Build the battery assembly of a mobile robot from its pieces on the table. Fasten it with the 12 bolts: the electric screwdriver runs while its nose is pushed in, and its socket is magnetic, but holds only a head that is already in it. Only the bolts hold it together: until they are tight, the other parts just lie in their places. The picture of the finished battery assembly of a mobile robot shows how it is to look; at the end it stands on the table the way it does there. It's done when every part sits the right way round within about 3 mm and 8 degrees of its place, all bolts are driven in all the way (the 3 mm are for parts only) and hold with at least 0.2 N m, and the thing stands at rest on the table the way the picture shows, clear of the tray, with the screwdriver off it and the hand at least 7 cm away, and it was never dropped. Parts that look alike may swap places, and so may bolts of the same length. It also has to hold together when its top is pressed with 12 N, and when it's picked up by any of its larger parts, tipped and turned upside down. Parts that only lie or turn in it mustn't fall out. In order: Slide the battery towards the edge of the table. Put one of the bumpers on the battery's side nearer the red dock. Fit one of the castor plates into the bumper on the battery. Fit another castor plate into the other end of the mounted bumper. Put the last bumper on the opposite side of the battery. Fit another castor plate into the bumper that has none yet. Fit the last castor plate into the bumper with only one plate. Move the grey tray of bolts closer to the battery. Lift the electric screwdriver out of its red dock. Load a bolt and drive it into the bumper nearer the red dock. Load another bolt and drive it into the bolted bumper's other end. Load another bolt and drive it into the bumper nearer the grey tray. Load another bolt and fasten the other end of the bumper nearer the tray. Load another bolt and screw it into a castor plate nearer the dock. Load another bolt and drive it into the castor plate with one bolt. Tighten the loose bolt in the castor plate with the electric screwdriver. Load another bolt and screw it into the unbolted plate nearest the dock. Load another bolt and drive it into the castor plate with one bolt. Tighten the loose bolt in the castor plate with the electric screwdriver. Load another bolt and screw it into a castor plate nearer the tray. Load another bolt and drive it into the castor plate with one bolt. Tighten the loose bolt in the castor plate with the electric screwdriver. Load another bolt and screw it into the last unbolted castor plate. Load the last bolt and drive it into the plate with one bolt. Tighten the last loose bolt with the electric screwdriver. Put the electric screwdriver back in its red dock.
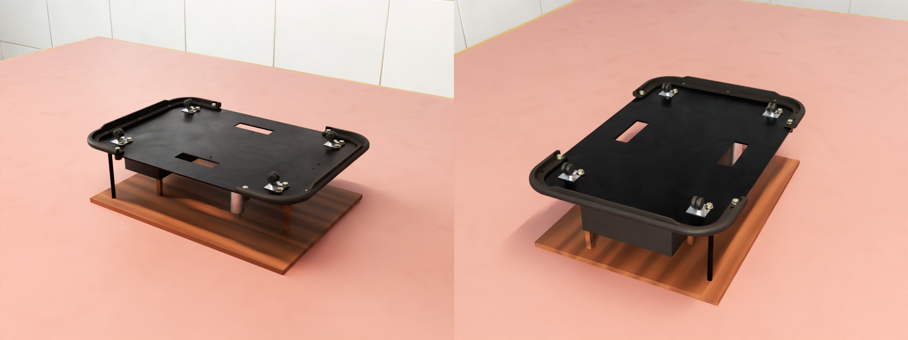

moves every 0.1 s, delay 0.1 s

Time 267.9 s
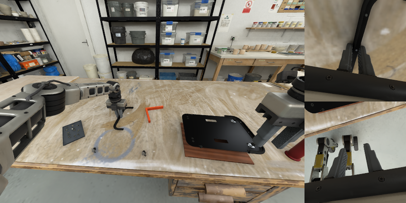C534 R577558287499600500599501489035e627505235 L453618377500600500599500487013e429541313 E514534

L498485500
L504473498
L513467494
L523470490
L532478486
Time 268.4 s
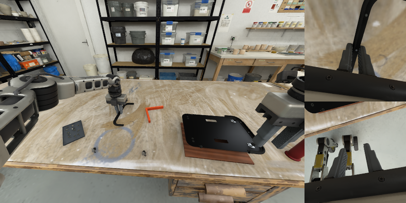C534 R577558287499600500599501489035e627505235 L458605375499600501599501487013e426534312 E514534

L538486483e507487502
L539489483
L539489483
L540488482
L540489482
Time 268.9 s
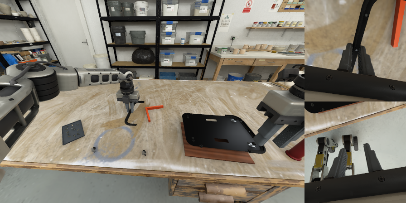C534 R577557287500600500599501489035e627504235 L479597366499600501599501487013e432527313 E514534

L539489482
L539489483
L539488483
L539488483
L539488483499499499500
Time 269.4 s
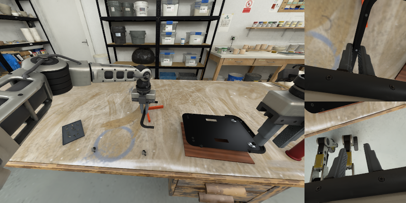C534 R577557287500600500599501489035e627504235 L501591356499600501599501487013e442524315 E514534

L539489482
L539489482500500500500
L539490483e529491500
L539492483
L539495482
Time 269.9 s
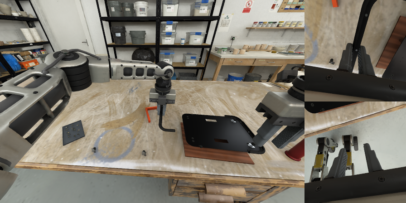C534 R577558287500600500599501489035e627505235 L522586347500600500599500488013e458522316 E514534

L539499482
L537502484
L531506487
L521507491
L510504496
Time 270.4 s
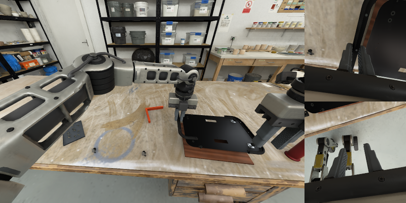C534 R577558287499600500599501489035e627505235 L540588338500600500599500488013e473523314 E514534

hold
hold
hold
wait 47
L504504499
L511509499501500502500
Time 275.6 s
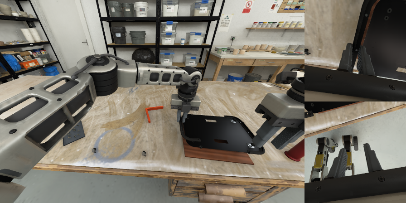C534 R577558287500600500599501489035e627505235 L541589338500600500599500488013e474524313 E514534

L513514499501500503500
L512514500
L508513500500500501500
L503511500
L500508500
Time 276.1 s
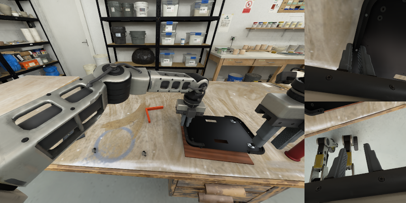C534 R577558287499600500599501489035e627505235 L546596338496600501599504488013e482529311 E514534

L500506500
L500503500
L500501500
hold
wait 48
L500500500500500501500
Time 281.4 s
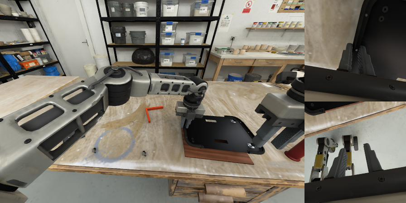C534 R577558287499600500599501489035e627505235 L546598338496600501599504488013e482530311 E514534

L500500500501500503500
L500500499501500504500
L500501500
hold
L500502500
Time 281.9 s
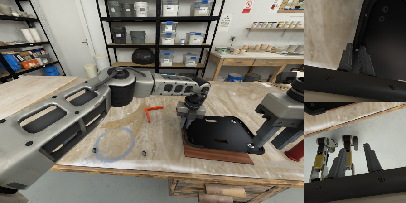C534 R577558287499600500599501489035e627505235 L546598338493600501599508488013e485530310 E514534

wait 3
L500501500
L500500500
hold
L500500500500500500514
L500500500500500500504
hold
L501501500
L500501500500500500509
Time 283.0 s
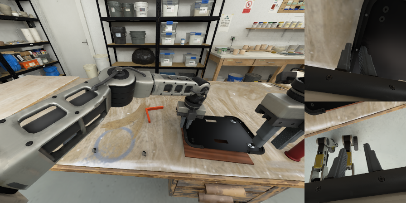C534 R577558287499600500599501489035e627505235 L546598338492600501599508488017e485530310 E514534

hold
L501501500
hold
hold
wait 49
L501499500500500500514
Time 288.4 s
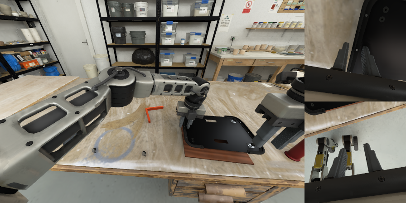C534 R577558287499600500599501489035e627505235 L546598338492600501599508488026e485530310 E514534

L501488500
L498476499
L486473494498501499500
L474478488495502499500
L465487484493503498500
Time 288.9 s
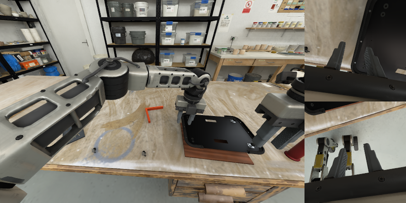C534 R577558287499600500599501489035e627505235 L540587335493600498599506486040e477523312 E514534

L461496481492503498500
L459503481491503498500
L460508481490504498500
L461514481490504498500
L462519482491504498500
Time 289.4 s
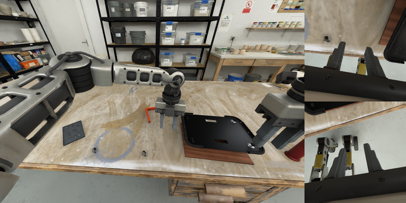C534 R577558287499600500599501489035e627505235 L519589325497598483598499479040e452524316 E514534

L465525483491504498500
L469528484491503499500e472515498
L470530484491503499500
L471529485492504499500
L475525488493503499500
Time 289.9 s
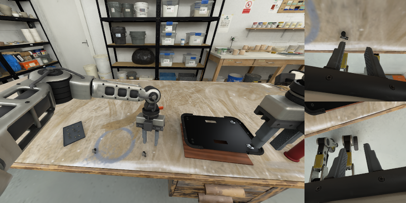C534 R577559287499600500599501489035e627505235 L500607316498594466596492473040e436534315 E514534

L482518491495502499500
L490510495
hold
L500500500
hold
hold
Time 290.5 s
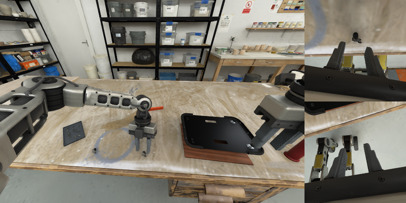C534 R577559287499600500599501489035e627505235 L497610314499593463595490472040e432537314 E514534

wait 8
L500501499500500500492
L500509497
L501517494499500500500
L501517494
L500512496
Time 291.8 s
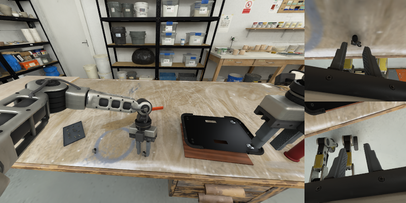C534 R577559287499600500599501489035e627505235 L497616312499593463595490472032e433540314 E514534

L500506498
L500502499
hold
L500500500500500500485
hold
hold
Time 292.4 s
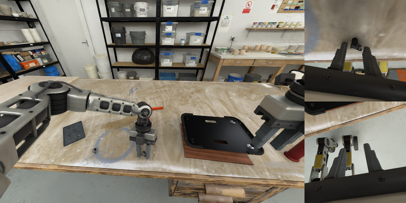C534 R577559287499600500599501489035e627505235 L497618311499593463595490472020e433541314 E514534

hold
hold
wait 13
R500500500500500500496 L500495500
L500482500
L502472500502502498500
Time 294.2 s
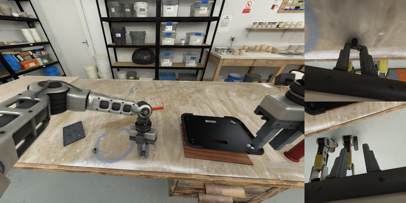C534 R577559287499600500599501489031e627505235 L497614312499593463595490472020e432539314 E514534

L505470500506505496500
L508474501509508493500
L511482502511510491500
L512488503512510490500
L512489503512510490500
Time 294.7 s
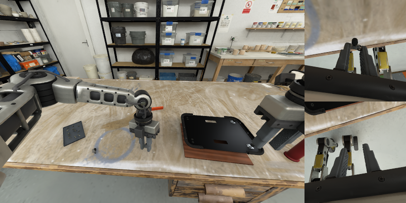C534 R577559287499600500599501489031e627505235 L502602312507597479588484456020e428532312 E514534

L512489502512510490500
L512489502512510490500
L512489502513510491500
L512489502513511491500
L512488502512511490500e493494497
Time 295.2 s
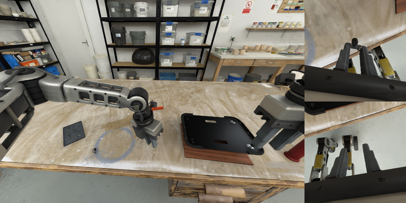C534 R577559287499600500599501489031e627505235 L508596313523597499574482435020e425530311 E514534

Re500500500 L512488502512510490500
R496501503500499502500 L512488502512510490500e493497496
R486503511500497507500 L512488502512510490500
R475503519500495511500 L512486502512511490500
R468505524499493514500 L512488501512511491500
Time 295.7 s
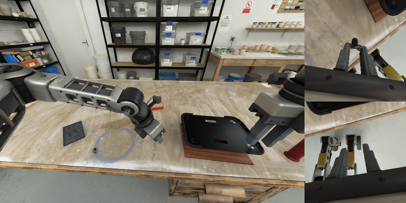C534 R569560293488599500599512494031e626506239 L515588315544588516554488417020e420528309 E514534

R465506528499491516500 L512488501512510490500
R464506529500491518500 L512488501512510490500
R464506529500492518500e490510527 L513489500512511489500
R464506528500492518500 L514492499510511488500
R464506527500492517500 L514496499508511488500
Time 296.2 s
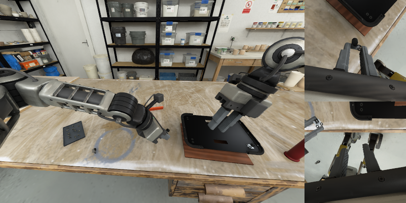C534 R552563307460591494591540508031e620511255 L522583315562575523537497407020e416532307 E514534

R465507525500493516500 L515500499506511487500
R468510520500494513500 L514503499505510487500
R474515511500496508500 L511504499504509489500
R480518503500498504500 L507502499503506492500
R485519499 L503501500501503496500
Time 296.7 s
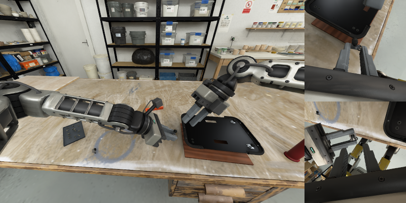C534 R536570315444582489580557516031e614520267 L528584314580558516520500402020e414539305 E514534

R489516498
R494508499 L500500500500500500500
hold
hold
R501500500
hold
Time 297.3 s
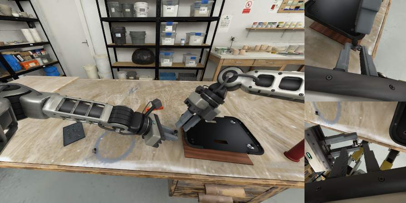C534 R533574315443582489580558516031e613521268 L529584314580558516519500402020e413539305 E514534

hold
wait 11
R500500500500500500489
R498503500
R496507500
R494509499499500500500
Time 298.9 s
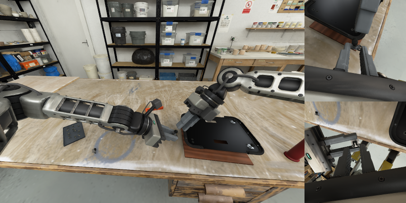C534 R532576315444582489580558516020e612522269 L529584314580558516519500402020e413539305 E514534

R493509499
R494509499e496500504
R494509499
R495506499
R498503500
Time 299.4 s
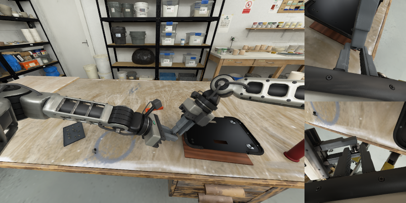C534 R529580314443582488580558516020e611523271 L529584314580558516519500402020e414539305 E514534

hold
R500500500500500500488
hold
hold
hold
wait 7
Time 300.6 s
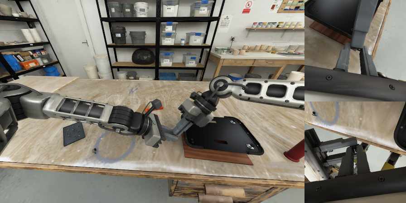C534 R529580314444582488580558516008e610523271 L529584314580558516519500402020e414539305 E514534

L500500500500500500515
L500500500500500500514
hold
hold
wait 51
L500500500500500500505
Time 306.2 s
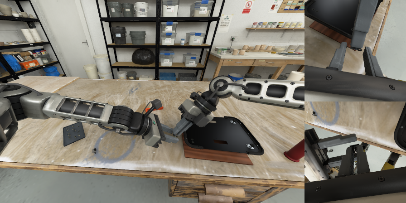C534 R529581314444582488580558515008e610523271 L529584314580558516519500402034e414539305 E514534

R504495502499501500500 L493496499
R510488504499503499500 L483490497
R512488507499507498500 L472487496499499501500e474483481
R509495511497512496500e500491498 L463488495497497503500
R506502514496515495500 L461496498494495505500e471485474
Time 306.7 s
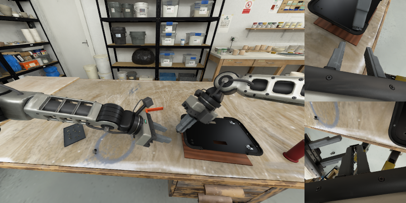C534 R533578318445583492583555505008e611521269 L517581313579559517521499402039e403535297 E514534

R505505514495516495500e495495501 L465506501491493508500
R506502514496517495500 L469511503490491510500e487493485
R506505513496517495500 L470515503489491511500
R505501515496517495500 L470513504489491511500
R506504514495517495500 L469515503488490511500
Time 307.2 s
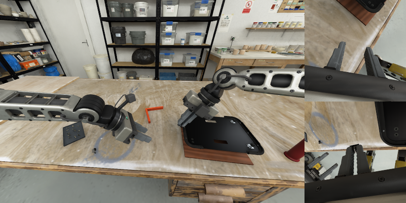C534 R536578325452588501585546474008e608516271 L499584314564575515538486409039e395531288 E514534

R507504514496517495500 L470514503489490511500
R507504513496517495500 L470513503489491511500
R506503513496517495500 L470513503489491511500
R505504513496516495500 L470514503489490511500
R506504513496516495500 L470514503489490511500
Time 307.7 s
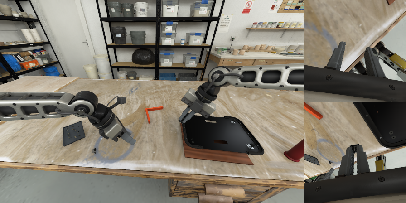C534 R540581333463593508574534442008e603512273 L481593315544590507560477423039e392531284 E514534

R507503514496517495500 L470513502489491510500
R507504513496517495500 L470512502489491510500
R506504512496517495500 L470513503489490511500
R506503512496516495500 L470513502489490511500e501497501
R507503513496516495500 L471512501489491511500
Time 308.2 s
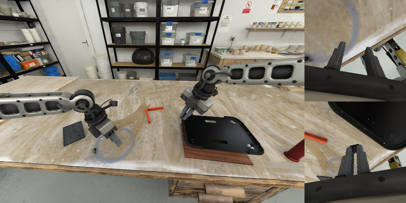C534 R543583340475596510554523419008e596510277 L464600316525596493577476441039e391532282 E514534

R506504513496517495500 L471512502490491511500
R506505512496517495500 L470513501489491511500
R506503512496517495500 L470511501489491510500
R506503512496517495500 L470511501489491510500
R506504512496516495500e484509508 L471512501489491511500
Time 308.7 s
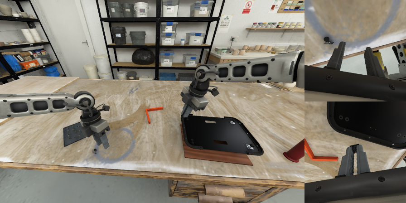C534 R546585347486599509529513405008e587509281 L450606317511597477589481458039e392533284 E514534

R506504512495516495500 L471512501490491511500e505500508
R506504512495517496500e485513509 L475509501491492510500
R506503512496517495500 L480507501493493508500e505498507
R507507511496516495500e484519508 L487505501495495505500
R506507511497515495500 Le502498502
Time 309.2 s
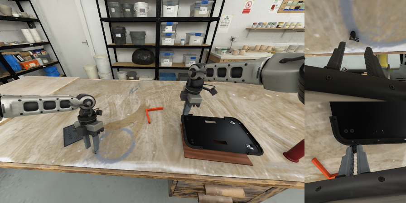C534 R550588353497600503499503400008e578517286 L438611318500593464596490473039e394534287 E514534

R505514507497511497500 L499501499
R501516504499506498500
R500516500e499514502
R500507500 Le501500501
hold
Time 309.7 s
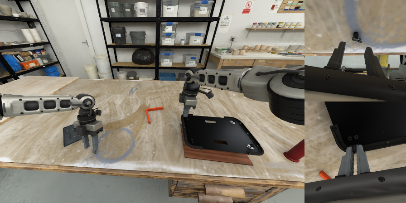C534 R551594355500600500488500401008e574523288 L437611317499593463596490474039e394533287 E514534

hold
hold
hold
hold
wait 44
R503501500500500502500
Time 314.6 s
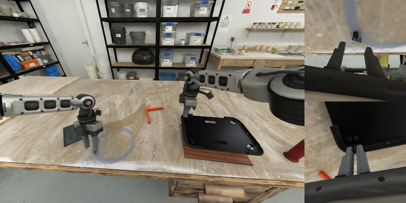C534 R551595355500600500488500401008e574523288 L437611317499593463596490474039e394533287 E514534

R509504499500500504500
R514506499501500505500
R513507499501500505500
R509507499500500504500
R504506499
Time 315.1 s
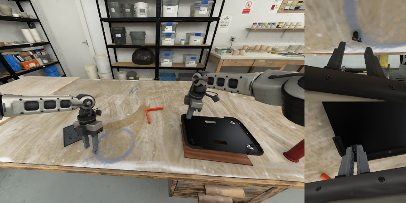C534 R556598355492600501488500401008e581525287 L437611317499593463596490474039e394533287 E514534

R501504500
R500502500
hold
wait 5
R500501500500500500512
hold
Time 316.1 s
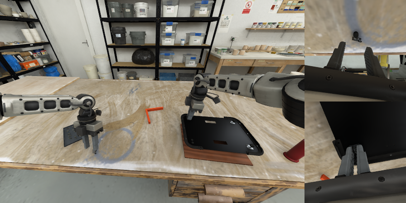C534 R557598355492600501488500401010e582526287 L437611317500593463596490474039e394533287 E514534

hold
hold
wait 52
L500501500500500500492
L501507498500501500500
L502515496
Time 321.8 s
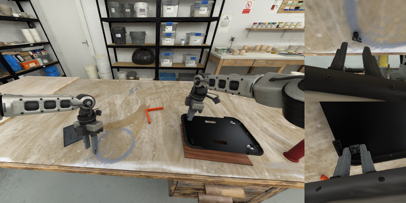C534 R557599355492600501488500401020e582526287 L438613317499593463596490473031e394533287 E514534

L502517495
L500514496
L499508497
hold
hold
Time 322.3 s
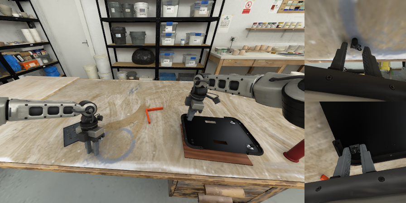C534 R557599354492600501488500401020e582526287 L438618315499593463596490473031e395535288 E514534

L500500500500500500486
hold
hold
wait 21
R500492500500500500510 L500493500
R500479500 L501480500
